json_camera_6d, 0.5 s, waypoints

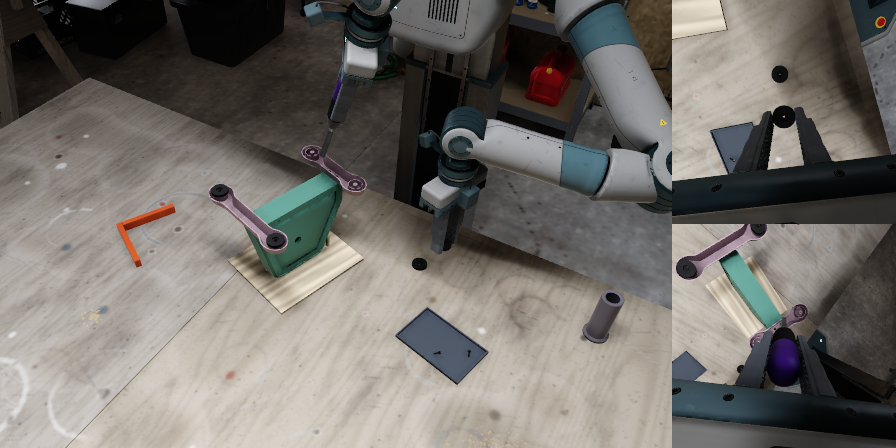R 6 -208 1079, -22 50 84, 4 -85 52, 33. L 212 34 1203, 0 71 70, 75 -46 47, 31. Base. Camera 976, 0 -72 -70
{"right": {"position": [0.006, -0.208, 1.079], "rotation": [-0.974, -0.147, -0.170, 0.038, -0.854, 0.520], "gripper": 0.033}, "left": {"position": [0.212, 0.034, 1.203], "rotation": [-0.660, -0.529, 0.534, 0.752, -0.461, 0.472], "gripper": 0.031}, "base": [0.000, 0.000, 0.000]}

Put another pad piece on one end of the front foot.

{"right": {"position": [-0.087, -0.258, 1.038], "rotation": [-0.997, -0.064, -0.053, 0.013, -0.754, 0.656], "gripper": 0.023}, "left": {"position": [0.097, -0.064, 1.156], "rotation": [-0.660, -0.528, 0.535, 0.751, -0.463, 0.471], "gripper": 0.000}, "base": [0.000, 0.000, 0.000]}
